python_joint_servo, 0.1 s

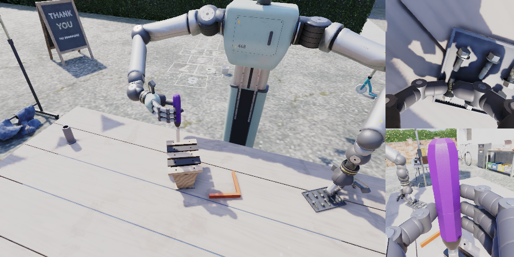R joints 44 74 -72 101 7 47 156, 549 -219 324, 34 94 0, 94 -34 0, 21, tips 0 -21 145, 23 18 146, 0 18 146, -23 18 146. L joints 81 62 -124 87 -50 -3 -109, 442 466 7, -3 2 -100, 71 -71 -4, 5, tips 0 12 129, 23 -102 130, 0 -10 130, -23 -102 129. Torso joints 796. Base. Camera 1217 64 807, -75 -24 -61, -32 95 3
right.servo_j([0.768, 1.299, -1.261, 1.755, 0.126, 0.821, 2.729])
right.gripper.move(0.021)
right.move_thumb(0.000, -0.021, 0.145)
right.move_index(0.023, 0.018, 0.146)
right.move_middle(0.000, 0.018, 0.146)
right.move_ring(-0.023, 0.018, 0.146)
left.servo_j([1.419, 1.089, -2.161, 1.526, -0.878, -0.049, -1.909])
left.gripper.move(0.005)
left.move_thumb(0.000, 0.012, 0.129)
left.move_index(0.023, -0.102, 0.130)
left.move_middle(0.000, -0.010, 0.130)
left.move_ring(-0.023, -0.102, 0.129)
torso.move(0.796)
base.move(0.000, 0.000, 0.000)

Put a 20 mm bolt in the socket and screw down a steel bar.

right.servo_j([0.768, 1.300, -1.261, 1.757, 0.126, 0.821, 2.729])
right.gripper.move(0.007)
right.move_thumb(0.000, 0.009, 0.130)
right.move_index(0.023, 0.000, 0.138)
right.move_middle(0.000, -0.001, 0.139)
right.move_ring(-0.023, -0.001, 0.139)
left.servo_j([1.417, 1.088, -2.160, 1.526, -0.876, -0.050, -1.908])
left.gripper.move(0.001)
left.move_thumb(0.000, 0.009, 0.129)
left.move_index(0.023, -0.103, 0.129)
left.move_middle(0.000, -0.008, 0.130)
